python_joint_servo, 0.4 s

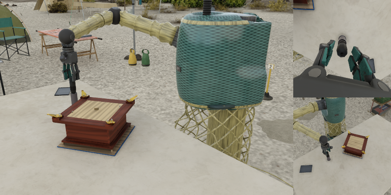R joints 112 47 66 100 -77 -80 6, 765 -246 193, 0 0 -100, 67 -74 -1, 52. Torso joints 583. Base. Camera 788 1321 661, -27 -89 -37, -96 30 -1
arm.servo_j([1.947, 0.823, 1.159, 1.749, -1.336, -1.403, 0.112])
arm.gripper.move(0.052)
torso.move(0.583)
base.move(0.000, 0.000, 0.000)

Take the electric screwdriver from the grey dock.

arm.servo_j([1.876, 0.822, 1.140, 1.753, -1.394, -1.336, 0.125])
torso.move(0.584)
